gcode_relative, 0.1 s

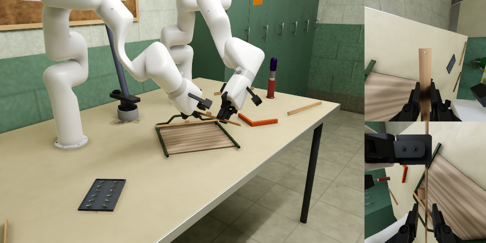R 456 -16 145, 0 71 -71, 0 -71 -71, 26. L 555 13 140, 1 -71 -71, 0 -71 71, 18. Camera 1127 -812 512, -64 68 -37, 73 68 -2

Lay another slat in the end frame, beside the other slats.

T1 G91 G1 X0.1 Y-9.0 Z4.8 A-0.3 B0.1 C0.0 S26.0
T2 G91 G1 X0.0 Y0.0 Z0.0 A0.0 B0.0 C0.0 S0.0
